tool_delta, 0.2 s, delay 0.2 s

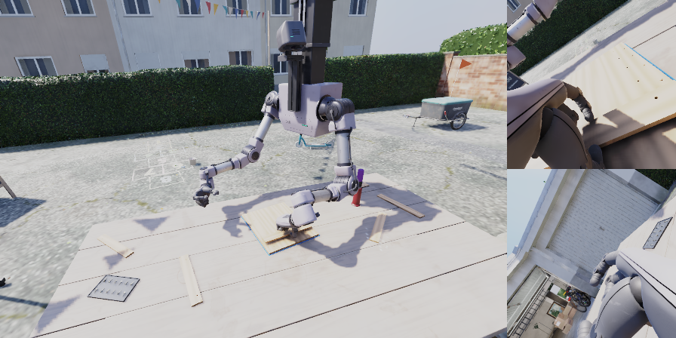R -226 542 911, 68 -15 -72, -72 1 -69, 30, tips 15 16 109, 24 78 110, 5 44 74, -11 40 66, -27 38 59. L 125 716 855, -3 99 13, 54 12 -83, 19, tips 15 -23 109, 23 -70 110, 5 -45 63, -12 -43 56, -28 -40 51. Base. Camera 734, -2 41 91, 100 5 0

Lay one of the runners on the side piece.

R500500500500500500501t500501500i500501500m500500500r500500500l500500500 L500500503500500500485t502489496i499510496m500500501r500500501l500501501
